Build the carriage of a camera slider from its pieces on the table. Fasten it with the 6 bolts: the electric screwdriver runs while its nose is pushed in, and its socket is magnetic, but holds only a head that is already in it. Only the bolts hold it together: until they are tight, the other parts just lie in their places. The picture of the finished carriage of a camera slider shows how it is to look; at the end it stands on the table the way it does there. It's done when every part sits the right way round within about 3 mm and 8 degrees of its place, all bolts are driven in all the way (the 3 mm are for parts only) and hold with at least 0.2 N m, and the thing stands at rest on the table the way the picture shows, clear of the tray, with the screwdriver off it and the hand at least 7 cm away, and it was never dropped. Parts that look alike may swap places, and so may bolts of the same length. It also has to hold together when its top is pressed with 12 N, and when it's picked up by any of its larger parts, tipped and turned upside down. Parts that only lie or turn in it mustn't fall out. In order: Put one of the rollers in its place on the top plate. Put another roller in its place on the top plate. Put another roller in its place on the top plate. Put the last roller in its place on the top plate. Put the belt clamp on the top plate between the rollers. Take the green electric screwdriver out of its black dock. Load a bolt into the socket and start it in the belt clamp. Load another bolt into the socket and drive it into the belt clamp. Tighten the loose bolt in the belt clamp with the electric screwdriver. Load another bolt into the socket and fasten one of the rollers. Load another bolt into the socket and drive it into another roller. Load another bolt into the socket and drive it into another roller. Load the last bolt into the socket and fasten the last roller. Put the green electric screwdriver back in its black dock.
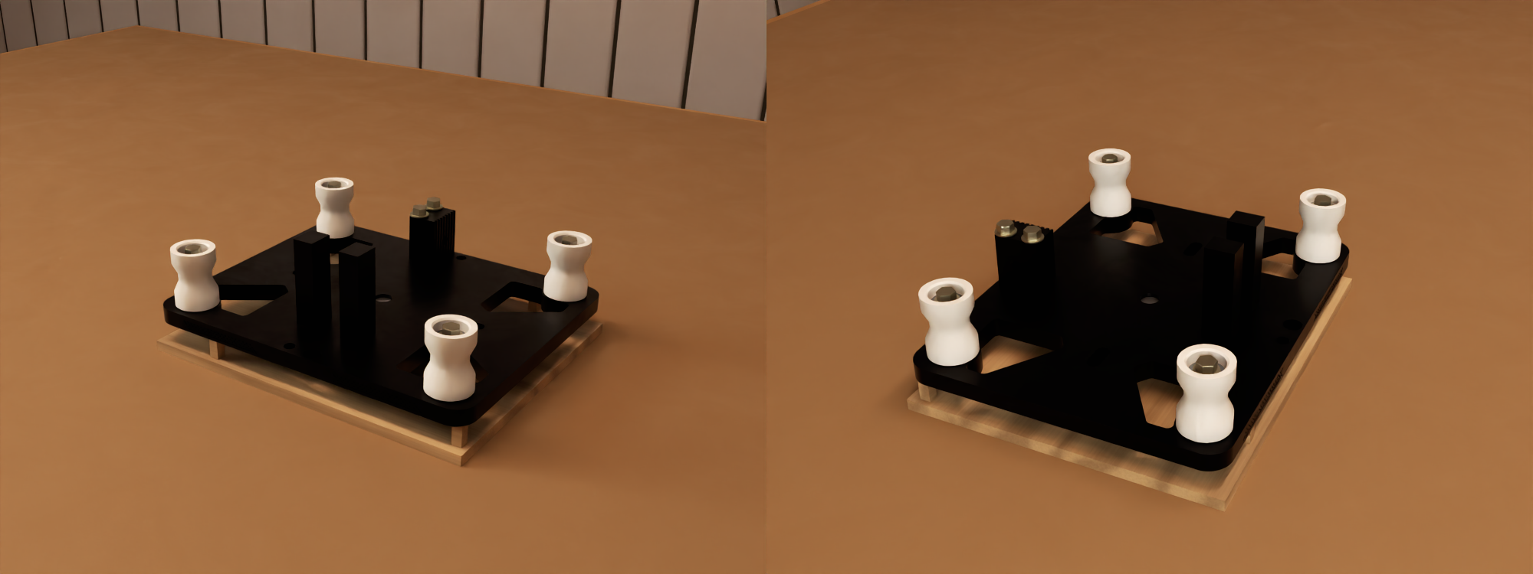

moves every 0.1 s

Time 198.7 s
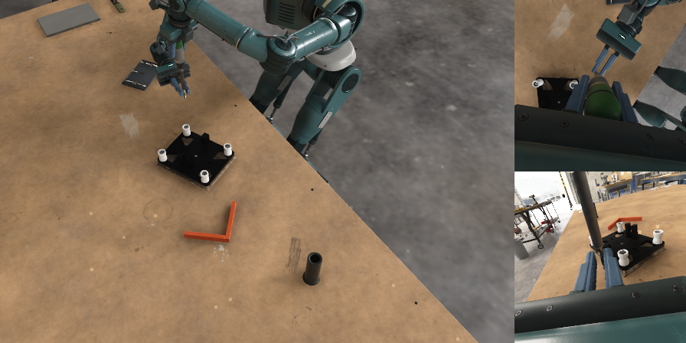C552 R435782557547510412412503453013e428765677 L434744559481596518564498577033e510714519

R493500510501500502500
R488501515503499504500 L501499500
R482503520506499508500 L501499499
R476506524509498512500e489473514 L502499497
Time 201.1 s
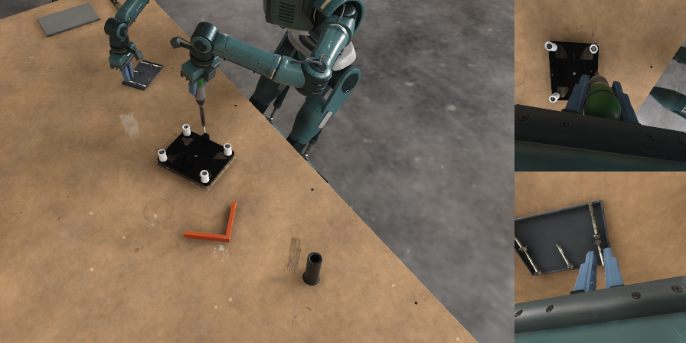C552 R379807601498600500463499407013e420730661 L451753528481597518563498577033e533721505

hold
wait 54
L500500501
hold
L500500501
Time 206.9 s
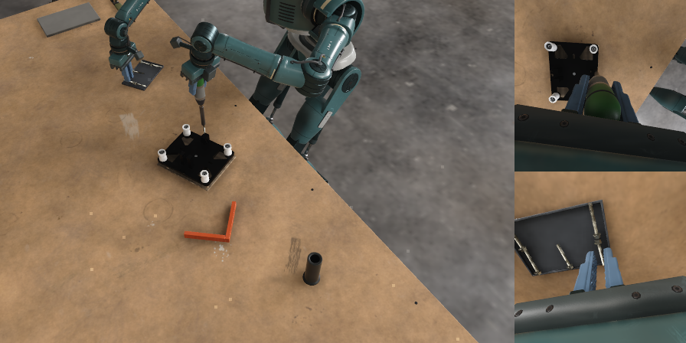C552 R379807601498600500463499407013e420730661 L451753528481597518563498577033e533721505

L500500500
L500501500
L500501500
L501501500
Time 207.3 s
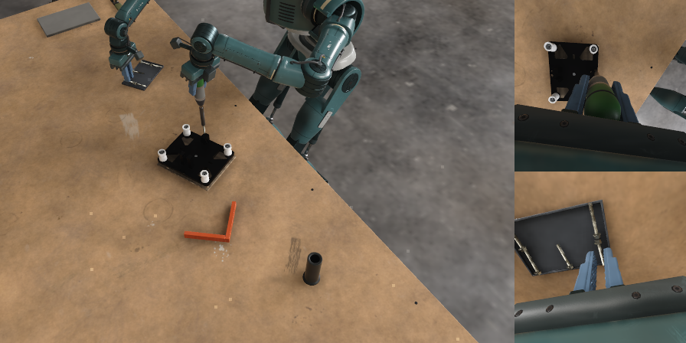C552 R379807601498600500463499407013e420730661 L451754528481596518563498577033e533722505

L501502500
L500504500
L500499500
hold
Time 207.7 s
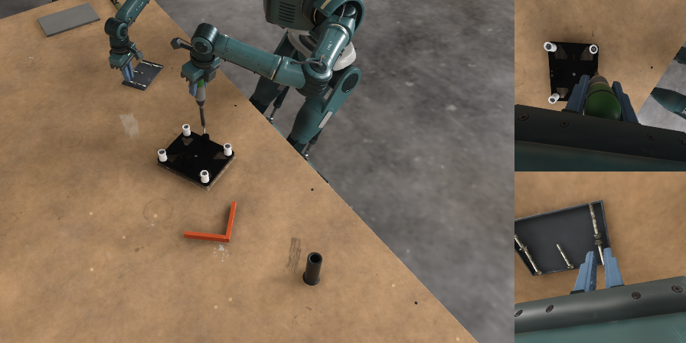C552 R379807601498600500463499407013e420730661 L451754528481596518563498577033e533722505

hold
L500499500
hold
hold
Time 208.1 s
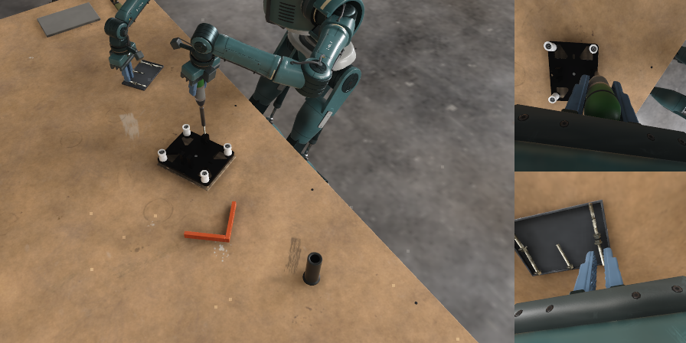C552 R379807601498600500463499407013e420730661 L451754528481597518563498577033e533722505

hold
L500499500
L500500500
hold
hold
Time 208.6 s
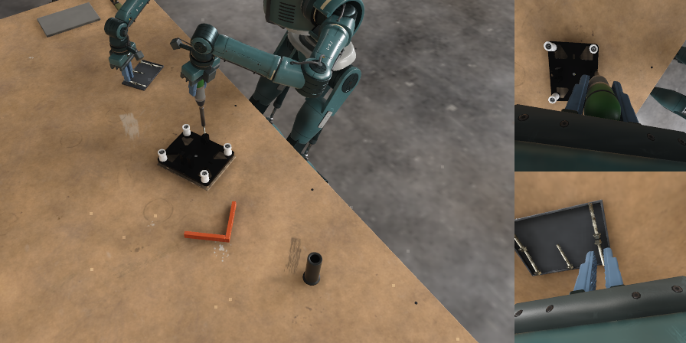C552 R379807601498600500463499407013e420730661 L451754528481597518563498577033e533722505

hold
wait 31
L501497500
L501495500
L500496500
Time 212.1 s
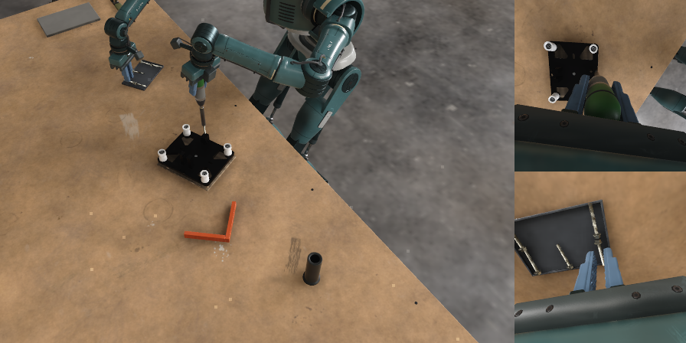C552 R379807601498600500463499407013e420730661 L451754528481597518563498577033e533721505

hold
L500501501
hold
L501502500
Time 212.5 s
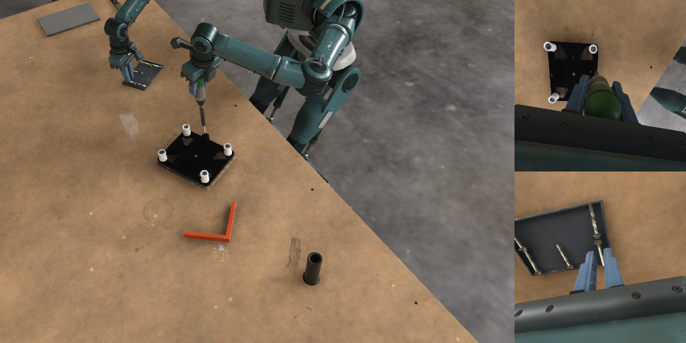C552 R379807601498600500463499407013e420730661 L451754528481597518563498577033e533722505

L500502500
L500504500
L500505500
L501505500
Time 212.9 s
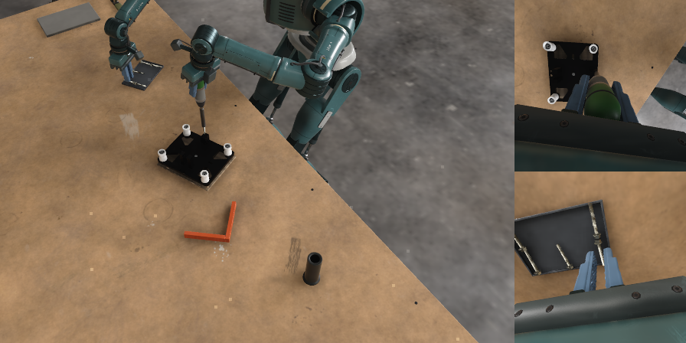C552 R379807601498600500463499407013e420730661 L451756528481597518563498577033e533722505

L500504500
L500504500
L500504500
L500504500
